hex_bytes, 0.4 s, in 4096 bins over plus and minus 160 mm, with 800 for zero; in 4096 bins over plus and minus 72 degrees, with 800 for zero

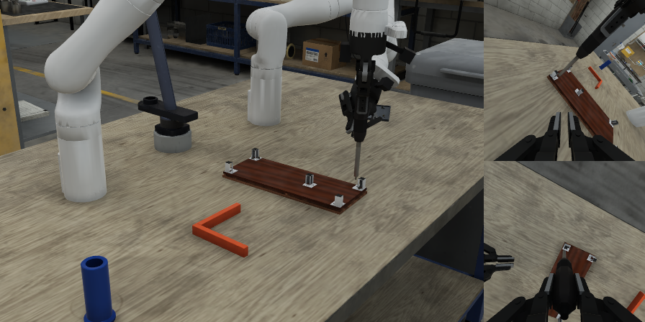R 259 355 1198, 1 100 0, -21 0 -98, 28. L 279 471 1362, -34 50 -80, -80 -60 -3, 10. Camera 571, 0 38 92, 100 -1 0

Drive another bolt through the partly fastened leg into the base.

80A801860800800800FFF6556D946A915779457E1F
